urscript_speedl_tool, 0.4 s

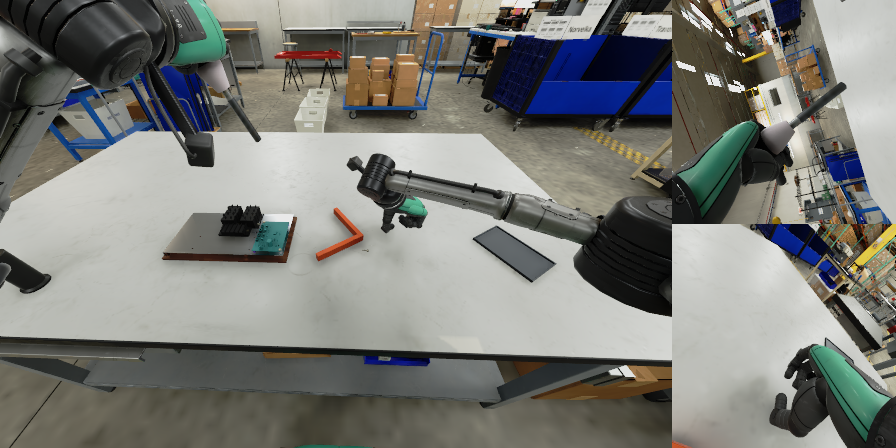R 157 409 417, 1 100 1, 87 -2 49, 13, tips 18 27 106, 17 67 108, 6 44 74, -10 40 66, -21 39 60. L -217 49 388, -68 29 68, -66 19 -73, 0, tips 15 -62 116, 21 -47 118, 4 -28 113, -9 -36 72, -23 -36 70. Base. Head 2 29. Camera 432, 0 69 73, 100 1 0

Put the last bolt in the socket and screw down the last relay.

speedl(in_tool([-0.004, -0.020, -0.023, 0.00, 0.00, -0.15]), a=5) # right
rq_move(240) # right
set_thumb([0.000, 0.011, 0.000]) # right
set_index([0.003, -0.011, 0.000]) # right
set_middle([0.000, 0.000, 0.000]) # right
set_ring([0.000, 0.000, 0.000]) # right
set_little([0.000, 0.000, 0.000]) # right
speedl(in_tool([0.000, 0.000, 0.000, 0.00, 0.00, 0.00]), a=5) # left
rq_move(254) # left
set_thumb([0.000, 0.000, 0.000]) # left
set_index([0.000, 0.000, 0.000]) # left
set_middle([0.000, 0.000, 0.000]) # left
set_ring([0.000, 0.000, 0.000]) # left
set_little([0.000, 0.000, 0.000]) # left
set_base([0.000, 0.000, 0.000])
set_head([0.00, 0.00])
